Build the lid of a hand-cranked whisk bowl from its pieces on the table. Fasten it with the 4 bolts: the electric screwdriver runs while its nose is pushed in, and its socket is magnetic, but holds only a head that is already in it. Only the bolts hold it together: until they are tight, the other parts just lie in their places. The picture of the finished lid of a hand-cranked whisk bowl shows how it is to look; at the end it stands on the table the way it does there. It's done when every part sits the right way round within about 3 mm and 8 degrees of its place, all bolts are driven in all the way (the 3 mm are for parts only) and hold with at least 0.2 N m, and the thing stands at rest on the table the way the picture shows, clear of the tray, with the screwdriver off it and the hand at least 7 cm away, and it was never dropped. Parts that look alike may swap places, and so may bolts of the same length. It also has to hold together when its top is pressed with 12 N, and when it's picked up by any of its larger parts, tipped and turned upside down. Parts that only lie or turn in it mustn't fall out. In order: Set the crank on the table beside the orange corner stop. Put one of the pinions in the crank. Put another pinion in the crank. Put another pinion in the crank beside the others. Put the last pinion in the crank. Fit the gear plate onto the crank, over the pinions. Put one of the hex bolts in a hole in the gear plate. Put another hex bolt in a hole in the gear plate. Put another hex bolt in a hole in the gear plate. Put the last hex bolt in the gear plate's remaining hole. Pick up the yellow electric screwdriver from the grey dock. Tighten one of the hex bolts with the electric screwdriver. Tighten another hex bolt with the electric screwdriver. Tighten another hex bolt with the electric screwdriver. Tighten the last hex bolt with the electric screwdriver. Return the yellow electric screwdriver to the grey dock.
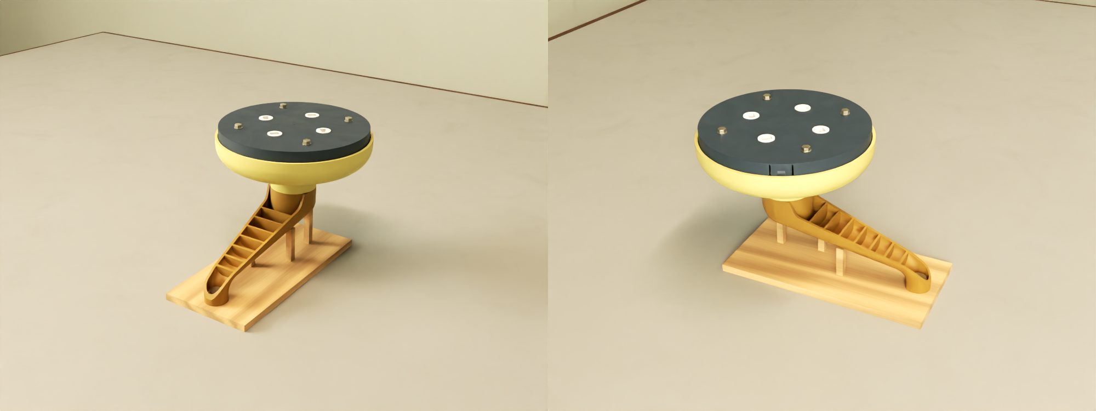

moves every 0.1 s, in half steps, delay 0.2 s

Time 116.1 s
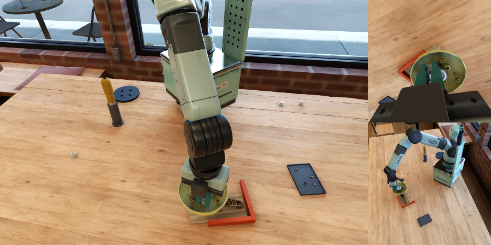C542 R508634327499600500408499540011e493523386

hold
hold
R500500500
hold
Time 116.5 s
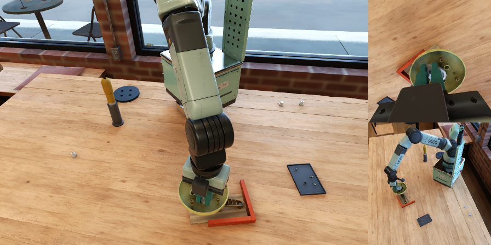C542 R509634327498600500408499540011e494522387

R500502500
hold
R500504500
hold
R500502500
R500502500
